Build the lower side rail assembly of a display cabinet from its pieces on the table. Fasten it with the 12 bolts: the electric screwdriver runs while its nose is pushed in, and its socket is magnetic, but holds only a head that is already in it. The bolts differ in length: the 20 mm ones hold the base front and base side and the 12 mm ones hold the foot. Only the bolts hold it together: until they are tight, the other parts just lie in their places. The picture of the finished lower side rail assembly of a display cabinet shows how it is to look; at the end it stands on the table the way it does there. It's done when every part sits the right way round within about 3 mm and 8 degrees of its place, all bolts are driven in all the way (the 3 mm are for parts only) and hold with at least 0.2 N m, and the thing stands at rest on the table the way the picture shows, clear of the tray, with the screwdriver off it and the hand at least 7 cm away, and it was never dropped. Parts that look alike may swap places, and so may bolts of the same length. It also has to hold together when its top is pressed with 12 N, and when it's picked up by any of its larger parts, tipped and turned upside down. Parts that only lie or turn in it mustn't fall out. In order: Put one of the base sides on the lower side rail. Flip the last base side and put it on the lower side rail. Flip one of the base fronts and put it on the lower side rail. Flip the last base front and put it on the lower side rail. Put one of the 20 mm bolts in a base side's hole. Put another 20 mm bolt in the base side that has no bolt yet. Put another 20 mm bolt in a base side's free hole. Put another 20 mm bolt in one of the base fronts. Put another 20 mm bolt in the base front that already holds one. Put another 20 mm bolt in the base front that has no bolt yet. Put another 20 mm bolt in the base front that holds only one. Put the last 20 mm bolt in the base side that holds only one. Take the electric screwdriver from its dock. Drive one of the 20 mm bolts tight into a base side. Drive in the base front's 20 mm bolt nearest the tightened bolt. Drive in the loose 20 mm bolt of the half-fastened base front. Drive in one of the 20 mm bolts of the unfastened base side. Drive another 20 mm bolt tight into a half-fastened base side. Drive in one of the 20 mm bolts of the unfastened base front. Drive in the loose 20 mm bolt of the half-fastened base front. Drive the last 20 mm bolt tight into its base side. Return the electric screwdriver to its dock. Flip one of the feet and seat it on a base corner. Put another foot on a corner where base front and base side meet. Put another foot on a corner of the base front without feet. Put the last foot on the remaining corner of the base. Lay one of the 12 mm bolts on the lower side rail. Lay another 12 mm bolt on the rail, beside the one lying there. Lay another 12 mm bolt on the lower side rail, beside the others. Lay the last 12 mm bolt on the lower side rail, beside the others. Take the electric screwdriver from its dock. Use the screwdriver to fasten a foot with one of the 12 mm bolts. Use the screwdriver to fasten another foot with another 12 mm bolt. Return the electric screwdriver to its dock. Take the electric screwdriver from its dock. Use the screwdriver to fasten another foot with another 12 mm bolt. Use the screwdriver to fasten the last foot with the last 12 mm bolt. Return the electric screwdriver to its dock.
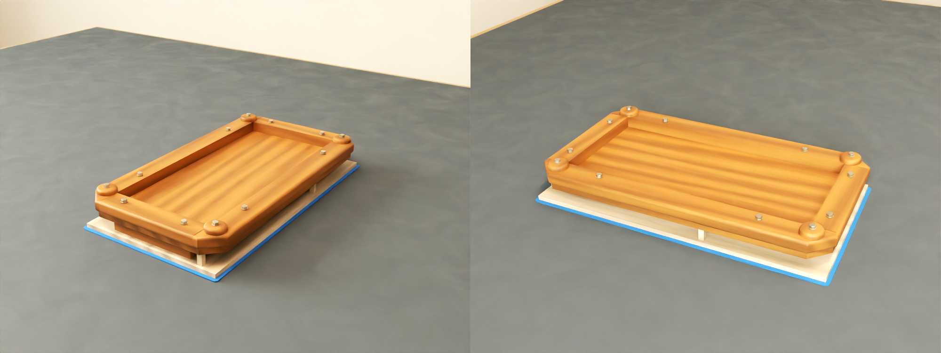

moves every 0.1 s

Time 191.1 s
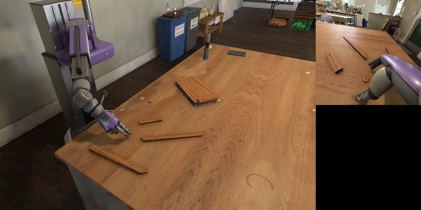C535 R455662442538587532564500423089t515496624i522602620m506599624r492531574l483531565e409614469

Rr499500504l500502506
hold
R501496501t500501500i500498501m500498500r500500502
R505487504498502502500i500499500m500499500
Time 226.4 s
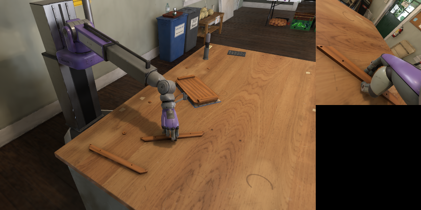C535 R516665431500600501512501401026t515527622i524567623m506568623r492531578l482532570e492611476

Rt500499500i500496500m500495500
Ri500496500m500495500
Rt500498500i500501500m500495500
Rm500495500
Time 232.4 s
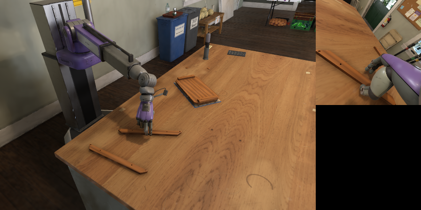C535 R488660438498600501493501400042t514519622i524576623m506576623r492532578l482533570e471606485

R499492501
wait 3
R499499500
hold
hold
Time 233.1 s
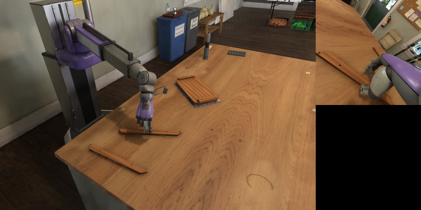C535 R488658438498600501493500400042t514519622i524576623m506576623r492532578l482533570e471604485

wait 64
Ri500501500
Rt501496501i499505500m499496499
Rt500487502i496515499m499484493
Rt500480501i494522497m499472481
Rt500476499i493522496m500467468
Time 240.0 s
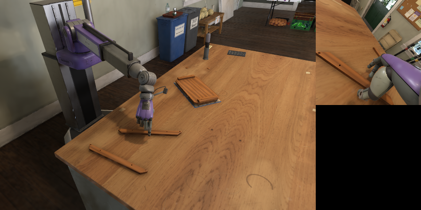C535 R488658438498600501493500400052t515508624i521590622m506560615r492532578l482533570e471604485

Ri498514497m499478475
Rt500490499i498506498m500491487
Ri498502499m501497493
hold
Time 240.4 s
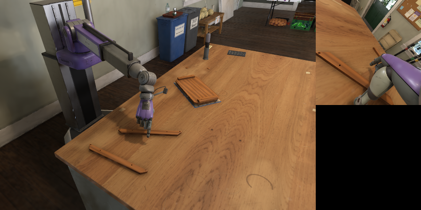C535 R488658438498600501493500400066t515490622i517603619m505538590r492532578l482533570e471604485

Ri499500500
R496495500499499499500t500503500i499497501
R488487501499499496500t500505500i500495502
R475482503499500490500t500508500i500493502
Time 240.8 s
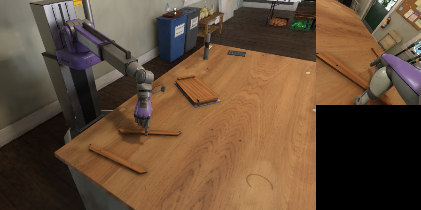C535 R485655438502600500493500400060t515494622i515600620m506537587r492532578l482533570e468603485

R458486504499500483500t500509500i500492502
R446495504499499479500t500510500i500491502
R443508504499499478500t500511500i500492502
R450515504499499480500t500511500i500493502
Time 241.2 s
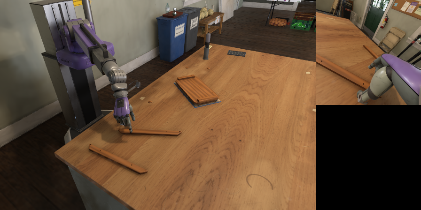C535 R465655440530595499494500400042t515506622i516590622m506537587r492532578l482533570e440603490

R460516503499500484500t500509500i499492501
R472512502499500489500t500507500i499491501
R486506501t500505499i500489500
Rt500504500i500496500
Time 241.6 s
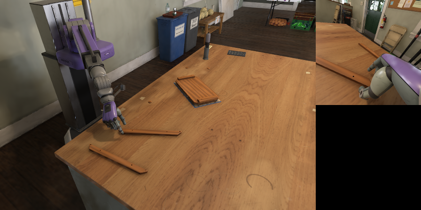C535 R456659440542591498495500400027t515515622i515578623m506537587r492532578l482533570e423610492

R500500500t500504500i500498500
Rt500504500i500498500
Rt501503499i501489499m500499499r500499498l501499500
Rt501515496i502476496m501498496r500499496l501499497
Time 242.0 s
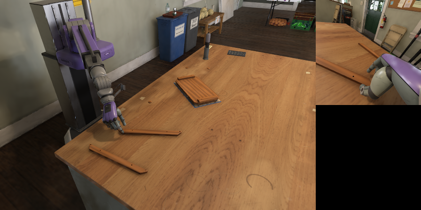C535 R456659440542591498495500400019t515520622i516571623m506536587r492531578l482532570e423610492

Rt503529490i504466490l501499496
Rt500497501i499509501m500500501r500500501l500501501
Rt499488504
hold
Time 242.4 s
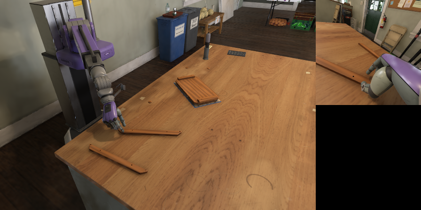C535 R456659440542591498495500400015t515524622i515571623m506536586r492531578l482533570e423610492

Rt499493501m500501501
Ri500502500l500500501
hold
hold
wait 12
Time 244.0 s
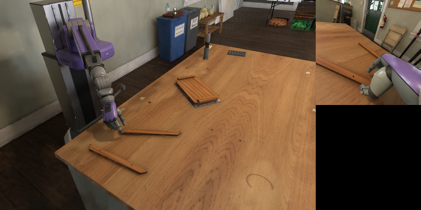C535 R456659440542591498495500400021t515520622i515575623m506537587r492531578l482533570e423610492

R499506501
R500513501500501499500
R500516501
R500513501
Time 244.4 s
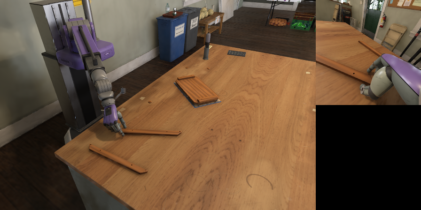C535 R457664441543590497494500400021t515520622i515575623m506537587r492531578l482533570e423614492

R499507500
hold
hold
hold
hold
hold
Rt499501500
hold
hold
hold
hold
hold
hold
hold
hold
hold
hold
hold
Rt498501500
hold
hold
hold
hold
hold
hold
hold
hold
hold
hold
hold
hold
hold
hold
hold
hold
Rt498501500
hold
hold
hold
hold
hold
hold
hold
hold
hold
hold
Rt497501500
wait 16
Rt498500499
Rt499502499i500499500
Rt500505500i500496500
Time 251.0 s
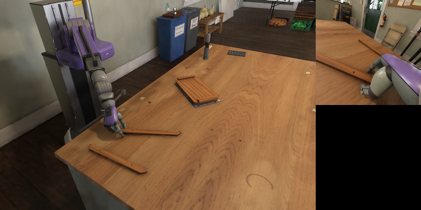C535 R456665441542591497494500400020t515520622i515575623m506537587r492531578l482533570e423615492

Rt500504500i500495500
Rt500504500i500495500
Rt500504500i500495500
Rt500504500i500495499
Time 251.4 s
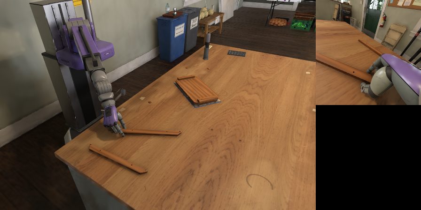C535 R456665441542591497494500400014t515524622i515569623m506537587r492531578l482533570e423615492

Rt500504500i500495499
Rt499504500
Rt500504500i500501500
Rt500502499i500503500
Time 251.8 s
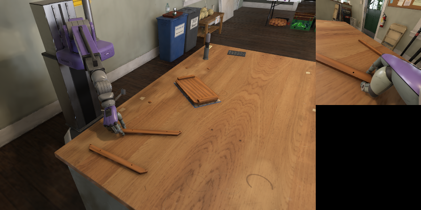C535 R456665441542591497494500400010t515526622i515565622m506537587r492531578l482533570e423615492

Rt500506498i501498500m500499497r500499497l501499498
Rt500507498i501495500m500498496r500499496l501499496
Rm500498496r500499496l502499496
Rt500507498i500494499m500498496r500499496l502499496
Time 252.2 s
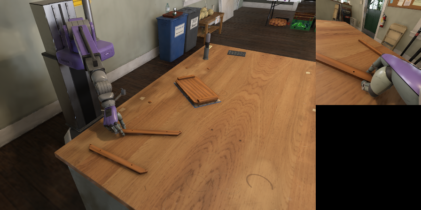C535 R456665441542591497494500400007t516529621i516566623m506535584r492530575l482532568e423615492

Rt500508498i500492498m500498496r500499496l501499496
Rt500509498m500499496r500499496l501499496
Ri501492499m500499496r500499496l501499496
Rm500499496r500499496l501500497
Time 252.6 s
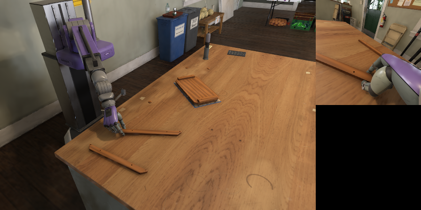C535 R456665441542591497494500400005t515530621i515566623m506533579r492529571l484530562e423615492

Rt501508498m500499496r500499496
R500499500t501509498i501491498m500499496r500500496l500501499
R500489501t501511497i501490498m500499496r500500496l500501498
R501475501i501489498m500500496
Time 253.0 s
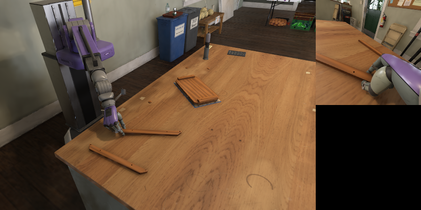C535 R457664441542591497494500400004t515530622i515566623m507532574r492528567l484531559e423614492

R501461500501499500500r500500497l500500498
R501454499i502489498m500500497r500500497
R500452495500498500500
R499453491500496500500
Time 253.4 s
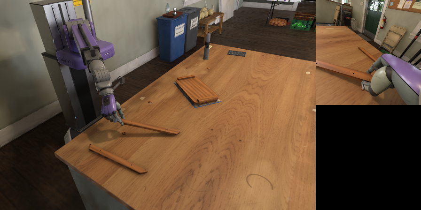C535 R457649440542591498495501400004t515530622i515565623m507532571r492528565l483531557e423600491

R500456484500492500500i501490498
R502458478500489500500
R508460474500486500500
R513461474500485501500
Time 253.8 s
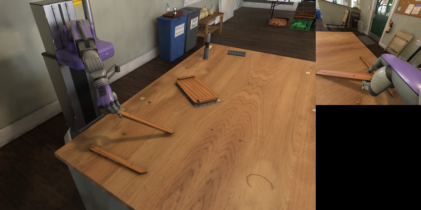C535 R458630432541591505509501400004t515530622i515565623m507532570r492528564l483531556e422585480

R521463478499486504500
R527465482498487507500
R531471487497488510500
R531475491496489511500
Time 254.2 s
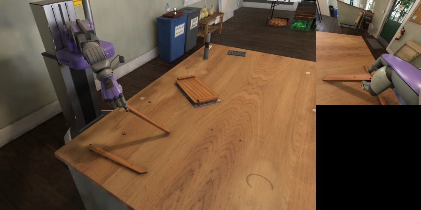C535 R468616424530595510528501404003t515530622i515565623m507532570r492528564l483531556e431572468

R530478495496490511500
R531479497495490511500
R532480499495490511500
R532481501494490511500t502511497
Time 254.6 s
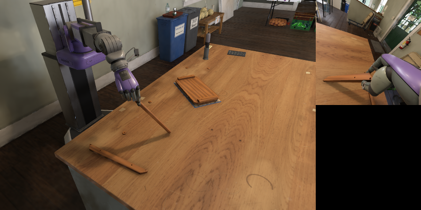C535 R481608422513599507542501409003t515530622i515565623m507532570r492528564l483531556e447562465

R533483504494490511500
R534484507493489511500
R534486510493489511500
R534488513492489511500
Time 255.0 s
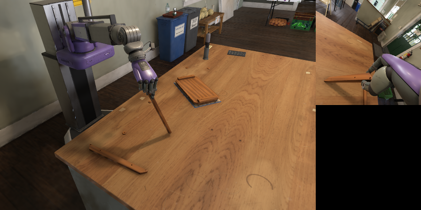C535 R494602424497600498555500416003t516530622i515565623m507532570r492528564l483531556e463556467

R533491516492489511500
R532493518491489511500
R531494521491489510500
R529496524491489510500
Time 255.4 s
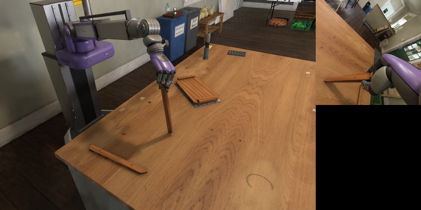C535 R507599431482597484567500426003t516531622i515565623m507532570r492528564l483531556e478554476

R527498526491490509500
R525499528490490509500
R523501529491491507500
R521502531493492506500
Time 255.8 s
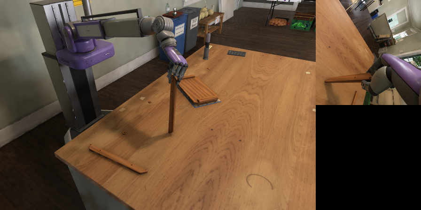C535 R518598441474591468577500436003t516531622i515565623m507532570r492528564l483531556e489555489

R519503532493492505500
R517503533493492505500
R514504533495492504500
R512505534497491502500t501511497
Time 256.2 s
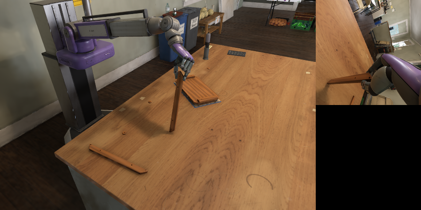C535 R524599453471586458583500444003t516530622i515565623m507532570r492528564l483531556e495559503

R509507536498490501500
R506508538499489500500
R503511540500488500500
R499514542501488500500
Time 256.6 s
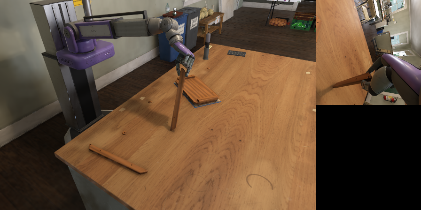C535 R529603470478584451591500459003t516531622i515565623m507532570r492528564l483531556e492563516

R494517543502487499500t500511496
R490520543503486499500
R486522541505487499500
R483523538507487499500
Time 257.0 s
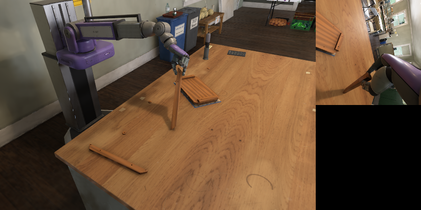C535 R526612487487586450597500476003t515531622i515565623m507532570r492528564l483531556e483569528

R480525535509487498500
R479527532511488498500
R483530529512492499500t502510497
R490533528513495499500t502510497
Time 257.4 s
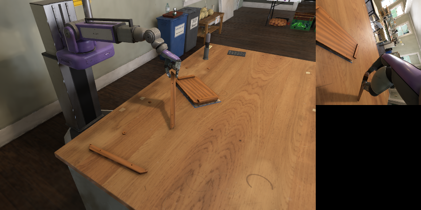C535 R519623501497592460600500492003t515531622i515565623m507532570r492528564l483531556e471577533

R496537525513498499500
R499540522513499499500
R500543519513500499500
R500543516513500499500t501511497i502489498
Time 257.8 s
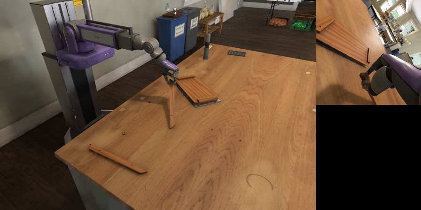C535 R518640511499597477600500494001t516532621i515564622m507532570r492528564l483531556e470589534

R500539511511500500500
R499532507509500500500
R499524504507500499500
R499517502505500499500i501491498
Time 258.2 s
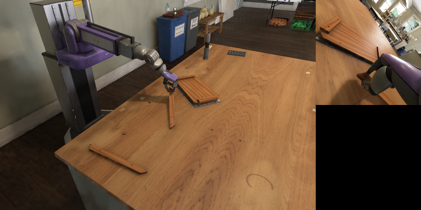C535 R519653515499599489600501494001t516532622i516563622m507532570r492528564l483531556e470601532

R499514501504500500500
R499513501504500500500
R499513501504500500500
R499513501504500499500
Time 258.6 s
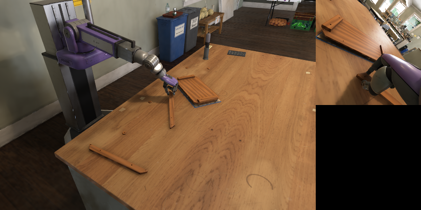C535 R519660516499600496600501494001t516532622i516563622m507532570r492528564l483531556e470606530

R499513500504500499500
R499513500503500500500
R499508500502500500500
hold
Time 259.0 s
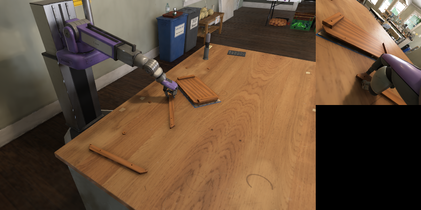C535 R519665517500600500600500494001t516532622i516563622m507532570r492528564l483531556e471610528

R500500500
Rt502511496
hold
Rt502510497i501493499
Rt500504499i500497499
Rt500500501i500501500r500500499
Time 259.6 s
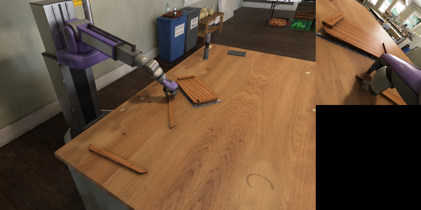C535 R519665517500600500600500494001t516531622i516563622m507532570r492528564l483531556e471610528

Rt500499500r500501500
Rt500499500r499500500
R499501500t500498500i500501500r500499500
Rt500497500i499502500r500499500
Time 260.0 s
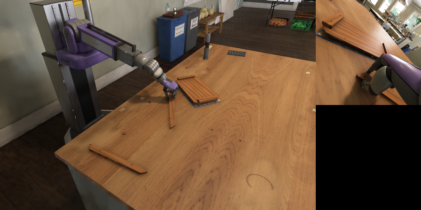C535 R519665517500600500600500494003t515531622i516565623m507532570r492528565l483531556e471610528

Rt500495500i499503500
hold
Rt500494501i500501500r500501499
Rt500494501
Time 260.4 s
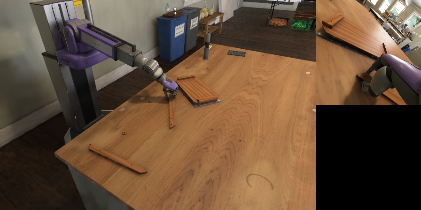C535 R519666517500600500600500494006t515529621i515567623m507532570r492528565l483531556e471610528

Rt500490501i500505500m500501507r500501505l500499504
Rt500488501r499501506l499500508
Rt500489501m500503511l500500506
Rt500491501i500502500m500502508r499502506l500502509
